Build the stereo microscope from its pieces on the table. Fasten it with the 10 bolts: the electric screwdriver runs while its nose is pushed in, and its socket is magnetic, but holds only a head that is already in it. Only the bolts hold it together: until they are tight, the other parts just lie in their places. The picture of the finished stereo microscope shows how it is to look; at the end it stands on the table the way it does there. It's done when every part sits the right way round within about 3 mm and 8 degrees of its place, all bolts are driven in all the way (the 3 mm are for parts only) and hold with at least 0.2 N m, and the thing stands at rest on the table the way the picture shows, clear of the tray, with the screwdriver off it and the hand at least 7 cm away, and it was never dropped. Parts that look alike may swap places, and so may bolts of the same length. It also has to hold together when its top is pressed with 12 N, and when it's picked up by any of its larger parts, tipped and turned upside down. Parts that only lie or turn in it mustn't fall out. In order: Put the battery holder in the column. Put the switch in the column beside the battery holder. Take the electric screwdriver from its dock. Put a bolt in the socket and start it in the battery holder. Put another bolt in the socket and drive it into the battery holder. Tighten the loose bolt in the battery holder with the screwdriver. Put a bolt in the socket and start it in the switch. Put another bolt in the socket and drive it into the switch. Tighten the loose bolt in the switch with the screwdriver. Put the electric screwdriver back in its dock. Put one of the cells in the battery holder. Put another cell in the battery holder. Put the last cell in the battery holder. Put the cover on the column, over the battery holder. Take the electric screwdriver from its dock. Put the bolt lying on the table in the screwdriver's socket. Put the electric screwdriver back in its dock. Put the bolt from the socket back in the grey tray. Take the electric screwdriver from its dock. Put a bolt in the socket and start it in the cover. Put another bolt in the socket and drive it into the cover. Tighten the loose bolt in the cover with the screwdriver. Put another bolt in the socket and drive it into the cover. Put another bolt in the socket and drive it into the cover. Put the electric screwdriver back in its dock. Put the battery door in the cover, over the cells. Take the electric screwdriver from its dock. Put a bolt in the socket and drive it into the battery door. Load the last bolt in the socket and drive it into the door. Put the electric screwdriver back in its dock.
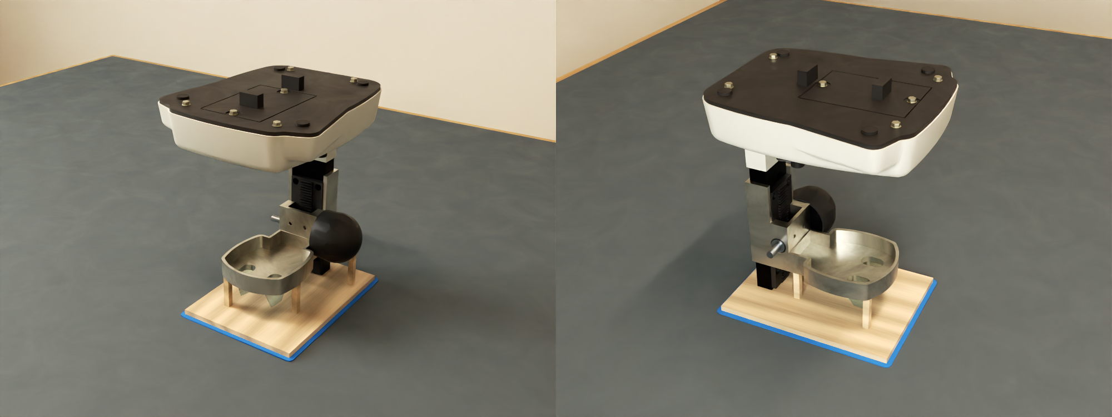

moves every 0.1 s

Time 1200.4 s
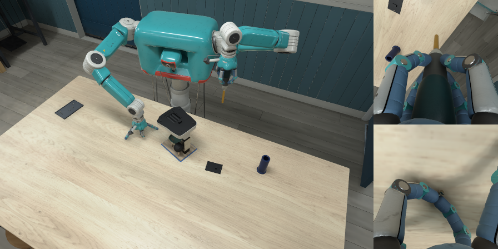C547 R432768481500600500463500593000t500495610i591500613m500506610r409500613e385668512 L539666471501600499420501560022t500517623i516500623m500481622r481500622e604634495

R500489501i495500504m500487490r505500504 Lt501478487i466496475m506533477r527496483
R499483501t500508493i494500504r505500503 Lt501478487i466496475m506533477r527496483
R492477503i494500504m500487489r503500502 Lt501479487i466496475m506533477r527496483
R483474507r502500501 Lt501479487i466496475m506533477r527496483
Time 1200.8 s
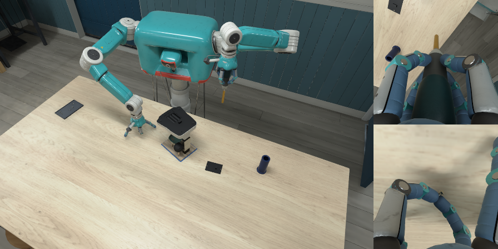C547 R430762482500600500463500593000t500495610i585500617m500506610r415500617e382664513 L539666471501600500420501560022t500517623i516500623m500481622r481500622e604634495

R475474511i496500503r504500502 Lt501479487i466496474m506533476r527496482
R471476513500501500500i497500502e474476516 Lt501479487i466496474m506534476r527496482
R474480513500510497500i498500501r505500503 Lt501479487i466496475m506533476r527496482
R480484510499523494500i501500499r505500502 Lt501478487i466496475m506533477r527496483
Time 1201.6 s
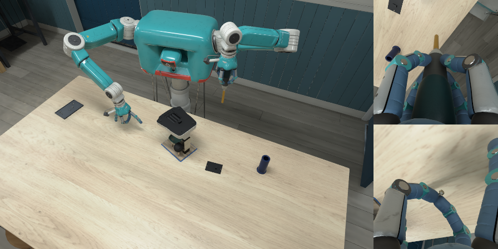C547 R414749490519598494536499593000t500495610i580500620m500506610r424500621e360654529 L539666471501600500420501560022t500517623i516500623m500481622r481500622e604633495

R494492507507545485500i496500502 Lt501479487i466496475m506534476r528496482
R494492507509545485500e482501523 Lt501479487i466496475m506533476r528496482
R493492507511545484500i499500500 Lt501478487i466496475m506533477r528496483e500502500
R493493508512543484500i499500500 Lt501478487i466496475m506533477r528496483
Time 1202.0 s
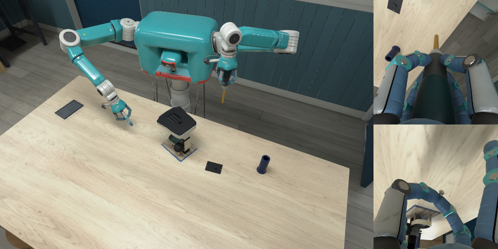C547 R412746492536593489583474549000t500495610i577500621m500506610r425500622e352654539 L539665471501600500420501560022t500517623i516500623m500481622r481500622e604635495

R493491507514542483500i499500500 Lt501479487i466496474m506533476r528496482
R494494509516541482500 Lt501479487i466496474m506533476r528496482
R494492507518540482500 Lt501479487i466496475m506533476r528496482
R494492508520539481500 Lt501479487i466496475m506533476r528496482
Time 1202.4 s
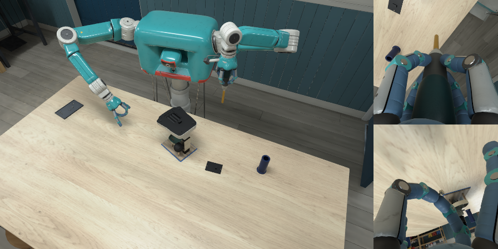C547 R410743495552584485583447485000t500495610i576500622m500506610r425500622e346656549 L539666471501600500420501560022t500517623i516500623m500481622r481500622e604634495

R493493507521538481500 Lt501479487i466496475m506533476r528496482
R493493507522537480500 Lt501479487i466496474m506533476r528496482
R493493506525536480500 Lt501479487i466496474m506533476r528496482
R493493506526534479500 Lt501479487i466496475m506533476r528496482
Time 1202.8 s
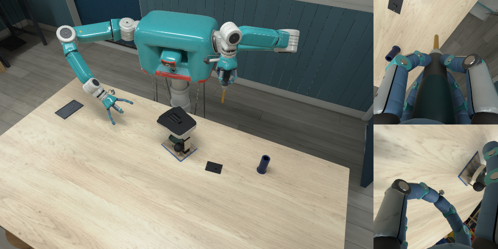C547 R407741498565573480541444428000t500495610i576500622m500506610r425500622e342659558 L539666471501600499420501560022t500517623i516500623m500481622r481500622e604634495

R493494506527532478500 Lt501479487i466496475m506533476r528496482
R492494507529531478500 Lt501479487i466496475m506533476r528496482
R494493506526526481500 Lt501479487i466496474m505533476r528496482
R496494505521520485500 Lt501479487i466496474m505533476r528496482
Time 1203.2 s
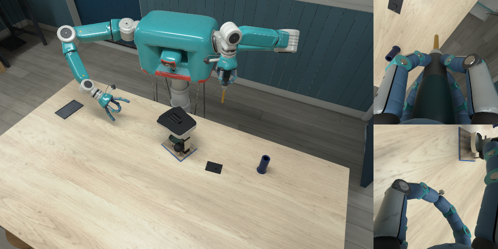C547 R404738500576561477491475404000t500495610i576500622m500506610r425500622e340662565 L539666471501600499420501560022t500517623i516500623m500481622r481500622e604634495

R499496504513512490500 Lt501479487i466496475m505533476r528496482
R500498502505505495500 Lt501479487i466496475m505533476r528496482
Lt501479487i466496475m505533476r528496482
Lt501479487i466496475m505533477r528496482
Lt501479487i466496475m505533477r528496482
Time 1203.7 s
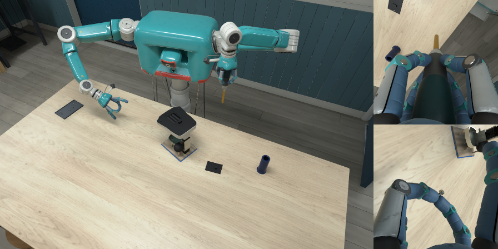C547 R404738501578557476482483403000t500495610i576500622m500506610r425500622e339663566 L539666471501600499420501560022t500517623i516500623m500481622r481500622e604634495

Lt501479487i466496475m505533476r528496482
Lt501479487i466496475m505534476r528496482
Rt500512489m500482483r499500500 L493498502501500501500t501479487i466496475m505533476r528496482
Rt500513488m500481481 L482500503501500503500t501479487i466496475m505533477r528496482
Rm500480481 L468502506501500505500t501479487i466496475m505533477r528496482
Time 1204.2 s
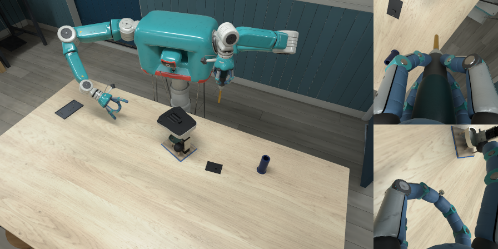C547 R404738501578557476482483403000t500495610i576500622m500506610r424500622e339663566 L534666471498600501420498560022t500517623i516500623m500481622r481500622e602634493

Rr501500500 L457503509502500507500t501479487i466496475m505533476r528496482
L451503511503500509500t501479487i466496475m505534476r528496482
L450503511503500509500t501479487i466496475m505534476r528496482e472499478
L450504511502500509500t501479487i466496475m505533477r528496482
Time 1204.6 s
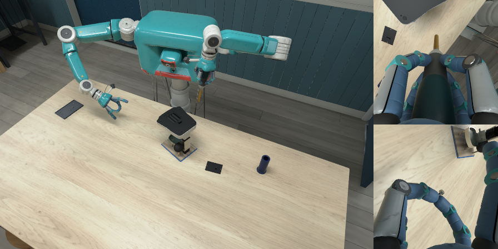C547 R404738501578557476482483403000t500495610i576500622m500506611r425500622e339662566 L512669476486599505421486560022t500517623i516500623m500481622r481500622e592634483

R500498501 L449505511502500509500t501479487i466496475m505533477r528496482
L449505512502500509500t501479487i466496475m505533477r528496482
L450505512502500508500t501479487i466496475m505533476r528496482
L450506512503500508500t501479487i466496475m505533476r528496482e465504485
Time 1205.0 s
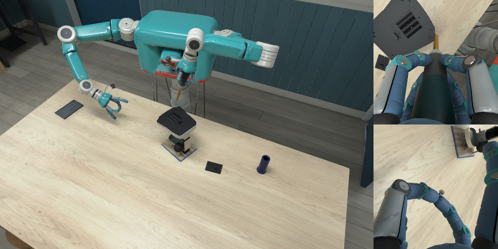C547 R404738501578557476482483403000t500495610i576500622m500506611r425500622e339662566 L490672480474596508424474559022t500517623i516500623m500481622r481500622e577636474

L449507511503500509500t501479487i466496475m505533476r528496482
L450509511502500509500t501479487i467496475m505533477r528496482
L451511511502500509500t501479487i467496475m505533477r528496482
L452513511502500509500t501479487i466496475m505533477r528496482
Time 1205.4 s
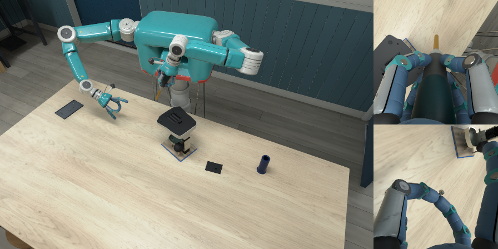C547 R404738501578557476482483403000t500495610i576500622m500506611r425500622e339663566 L470677484463592511427464558022t500517623i516500623m500481622r481500622e561640468

L451514510502500508500t501479487i466496475m505533477r528496482
L450515509502500508500t501479487i466496475m505533477r528496482
L449516510503500509500t501479487i467496475m505533477r528496482e462514497
L452517510502499508500t501479487i467496475m505533477r528496482
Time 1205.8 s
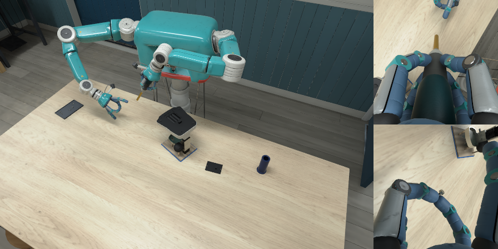C547 R404738501578557476482483403000t500495610i576500622m500506611r425500622e339662566 L445685489451586515433452556022t500517623i516500623m500481622r481500622e544646465

L456517510501499507500t501479487i466496475m505533477r528496482
L462522509501500505500t501479487i466496475m505533477r528496482
L470527506t501479487i466496475m505533477r528496482
L477529505t501479487i467496475m505533477r528496482
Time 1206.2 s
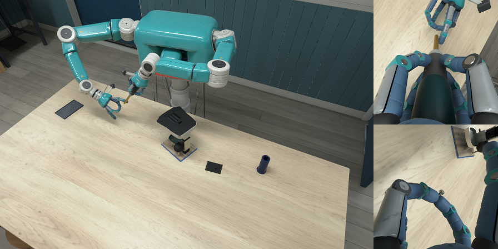C547 R404738501578557476482483403000t500495610i576500622m500506611r425500622e339662566 L429697492447583516435448556022t500517623i516500623m500481622r481500622e530653467

L483526505t501479487i467496475m505533477r528496482
L488518505t501479487i467496475m505533477r528496482
L493510503t501479487i466496475m505533477r528496482
L497503502t501479487i466496475m505533477r528495482
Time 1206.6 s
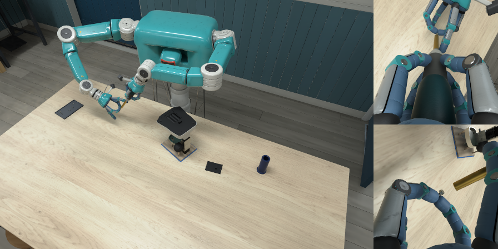C547 R404738501578557476482483403000t500495610i576500622m500506611r425500622e339662566 L424704494447583516435448556022t500517623i516500623m500481622r481500622e524658468

Lt501479487i466496475m505533477r528495482
Lt501479487i467496475m505533477r528495482
Lt501479487i467496475m505533477r528495482
Lt501479487i466496475m505533477r528495482
Lt501479487i466496475m505533477r528495482
Lt501479487i466496475m505533477r528495482
Lt501479487i467496475m505533477r528495482
Lt501479487i467496475m505533477r528495482
Lt501479487i467496475m505533477r528495482
Lt501479487i466496475m505533477r528495482
Lt501479487i466496475m505533477r528495482
Lt501479487i467496475m505533477r528495482
Lt501479487i467496475m505533477r528495482
Lt501479487i467496475m505533477r528495482
Lt501479488i466496475m505533477r528495482
Lt501479488i466496475m505533477r528495482
Lt501479487i467496475m505533477r528495482
Lt501479487i467496475m505533477r528495482
Lt501479487i467496475m505533477r528495482
Lt501479487i466496474m505533476r528495481
Lt501479487i466496474m505533476r528495481
Lt501479487i467496475m505533477r528495481
Lt501479487i467496476m505533477r528495482
Lt501479487i467496475m505533477r528495481
Lt501479487i467496475m505533477r528495482
Lt501479487i467496475m505533477r528495482
Lt501479487i467496475m505533477r528495482
Lt501479487i467496475m505533477r528495482
Lt501479487i467496475m505533477r528495482
Lt501479487i467496475m505533477r528495482
Lt501479487i467496475m505533477r528495482
Lt501479487i467496475m505533477r528495482
Lt501479487i467496475m505533476r528495481
Lt501479487i467496475m505533476r528495481
Lt501479487i467496475m505533477r528495482
Lt501479487i467496475m505533477r528495481
Lt501479487i467496475m505533477r528495482
Lt501479487i467496475m505533476r528495481
Lt501479487i467496475m505533476r528495481
Lt501479487i467496475m505533477r528495482
Lt501479487i467496475m505533477r528495481
Rm500480480 L499499501t501479487i467496475m505533477r528495482
L498501502t501479487i467496475m505533476r528495481
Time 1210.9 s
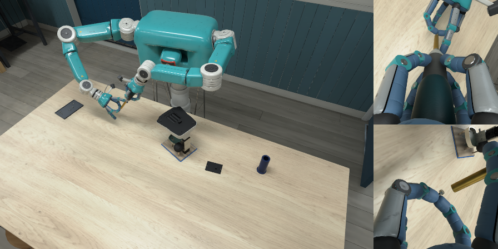C547 R404738501578557476482483403000t500495610i576500622m500506611r425500622e339662566 L424705493447583516435448556022t500517623i516500623m500481622r482500622e523659468

L498502503t501479487i467496475m505533476r528495481
L498502504t501479487i467496475m505533477r528495482
L498501503t501479487i467496475m505533477r528495481
L498500502t501479487i467496475m505533476r528495481
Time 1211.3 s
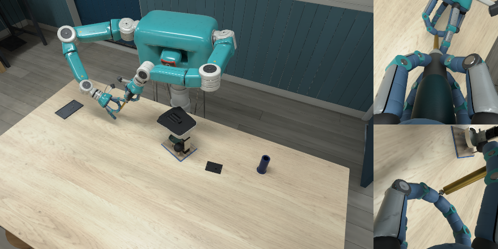C547 R404738501578557476482483403000t500495610i576500622m500506611r425500622e339662566 L423707494447583516435448556022t500517623i516500623m500481622r482500622e522660468

L498500501t501479487i467496475m505533476r528495481
Lt501479487i467496475m505533477r528495482
R500497501 L500499502t501479487i467496475m505533477r528495481
L501499502502497500500t501479487i467496475m505533477r528495481
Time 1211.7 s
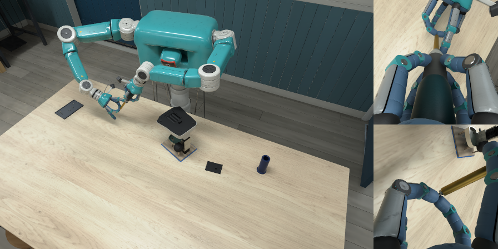C547 R404738501578557476482483403000t500495610i576500622m500506611r425500622e339662566 L422707495447583516435448555022t500517623i516500623m500481622r482500622e521660469

L501499503509485497500t501479487i467496475m505533476r528495481
L501499502517473495500t501479487i467495475m505533476r528495481
L501499503523464493500t501479487i467495476m505533477r528495482
L501499503526460492500t501479488i467495476m505533478r528495482
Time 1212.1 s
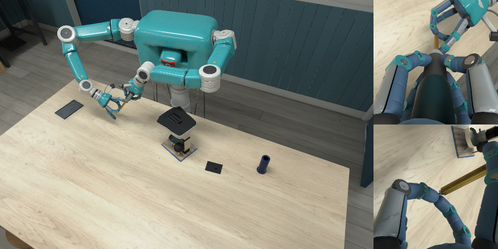C547 R404738501578557476482483403000t500495610i576500622m500506611r425500622e339662566 L423708495446583516419444517022t500517623i516500623m500481622r482500622e522661468

L500498503528458492500t501479487i467495476m505533477r528495482
L500499503528458492500t501479487i467495476m505533477r528495482e500501500
L500499503525462493500t501479487i468495476m505533477r528495481
R501498500 L500498503521469494500t501479487i468495477m505533477r528495482
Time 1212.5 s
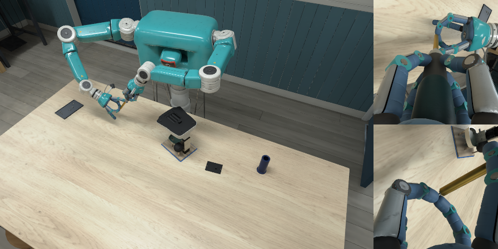C547 R404738501578557476482483403000t500495610i576500622m500506611r425500622e339662566 L423708496446582516428463441022t500517623i516500623m500481622r482500622e522662468

L500498502513482497500t501479487i468495477m505533477r528495482
Lt501479487i468495477m505533477r528495482
L500498502501499500500t501479487i468495477m505533477r528495482
Lt501479487i468495477m505533477r528495482
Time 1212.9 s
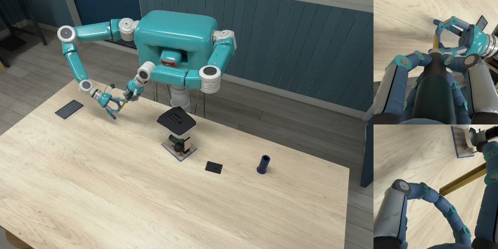C547 R404738501578557476482483403000t500495610i576500622m500506611r425500622e339662566 L423708496445582516434469431022t500517623i516500623m500481622r482500622e522662468

Lt501479488i468495477m505533477r528495482
Lt501479488i468495477m505533477r528495482
Lt501479488i468495477m505533477r528495482
Rt500513489 Lt501479488i468495477m505533477r528495482
Lt501479487i468495477m505533477r528495482
Lt501479487i468495477m505533477r528495482
Lt501479487i468495477m505533477r528495482
Lt501479488i468495477m505533477r528495482
Lt501479488i468495477m505533477r528495482
Lt501479487i468495477m505533477r528495482
Lt501479487i468495477m505533477r528495482
Lt501479487i468495477m505533477r528495482
Lt501479487i468495477m505533477r528495482
Lt501479487i468495477m505533477r528495482
Lt501479487i468495477m505533477r528495482
Lt501479487i468495477m505533477r528495482
Lt501479487i468495477m505533477r528495482
Lt501479487i468495477m505533477r528495482
Lt501479487i468495477m505533477r528495482
Lt501479487i468495477m505533477r528495482
Lt501479487i468495477m505533477r528495482
Lt501479487i468495477m505533477r528495482
Lt501479487i468495477m505533477r528495482
Lt501479487i468495477m505533477r528495482
Lt501479487i468495477m505533477r528495482
L500498501497505501500t501479487i468495477m505533477r528495482
L500498501493511502500t501479487i468495477m505533477r528495482
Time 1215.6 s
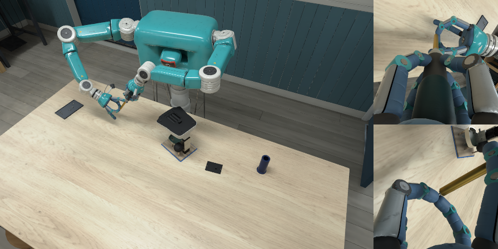C547 R404738501578557476482483403000t500495611i576500622m500506611r425500622e339662566 L423708496446582515433468433022t500517623i516500623m500481622r482500622e522662468

L500498501490516503500t501479487i467495476m505533477r528495482
L500498502488518504500t501479487i467495476m505533477r528495482
L499498501488518504500t501479487i468495477m505533477r528495482
Rt500513488 L499498501489517503500t501479487i468495477m505533477r528495482
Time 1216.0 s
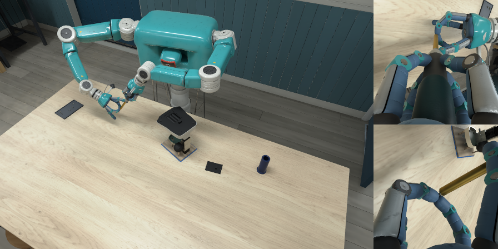C547 R404738501578557476482483403000t500495611i576500622m500506611r425500622e339662566 L423708496446583515421456458022t500517623i516500623m500481622r482500622e522661469

L499498501493512502500t501479487i468495476m505532478r528495482
L499498502497505501500t501479487i467495476m505533477r528495482
Lt501479487i467495476m505533477r528495482
Lt501479488i468495477m505533478r528495482
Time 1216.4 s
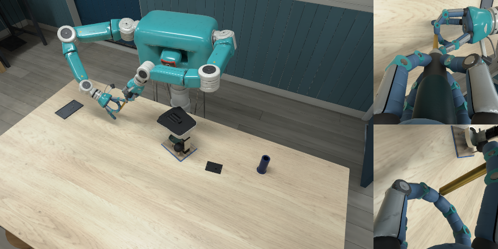C547 R404738501578557476482483403000t500495611i576500622m500506611r425500622e339662566 L423708496446583515418452470022t500517623i516500623m500481622r482500622e521661469

Lt501479488i468495477m505532478r528495482
L500498501t501479487i468495476m505533477r528495482
Lt501479487i467495476m505533477r528495482
Lt501479487i467495476m505533477r528495482
Lt501479487i468495476m505533477r528495482
Lt501479488i468495477m505533478r528495482
Lt501479487i468495476m505533477r528495482
Lt501479487i467495476m505533477r528495482
Lt501479487i467495476m505533477r528495482
Lt501479487i468495476m505533477r528495482
Lt501479488i468495477m505533478r528495482
Lt501479487i468495476m505533477r528495482
Lt501479487i467495476m505533477r528495482
Lt501479487i467495476m505533477r528495482
Lt501479487i468495476m505533477r528495482
Lt501479487i468495476m505533477r528495482
Lt501479487i468495476m505533477r528495482
Lt501479487i468495476m505533477r528495482
Lt501479487i468495476m505533477r528495482
Lt501479487i468495476m505533477r528495482
Lt501479487i468495476m505533477r528495482
Lt501479487i468495476m505533477r528495482
Lt501479487i468495476m505533477r528495482
Lt501479487i468495476m505533477r528495482
Lt501479487i468495476m505533477r528495482
Lt501479487i468495476m505533477r528495482
Rt500511490m500482484 Lt501479487i468495476m505533477r528495482
Rt500505496m500492494 Lt501479487i468495476m505533477r528495482
Rt500499500m500501500 Lt501479487i468495476m505533477r528495482
Rt500498500m500502500 Lt501479487i468495476m505533477r528495482
Rt500496500m500504500 Lt501479487i468495476m505533477r528495482
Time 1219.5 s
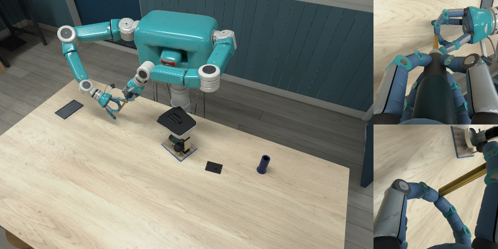C547 R404738501578557476482483403000t500494611i576500622m500506611r425500622e339662566 L423708496446583515418452470022t500517623i516500623m500481622r482500622e521661469

Rt500496500m500505500 Lt501479488i468495477m505533477r528494482
Rt500493500i509500496m500505500r491500496 Lt501479487i467495476m505533477r528494482
Ri514500492r488500494 Lt501479488i467495476m505533477r528494482
Rt500497500i514500491r486500492 Lt501479487i467495475m505533476r528494482
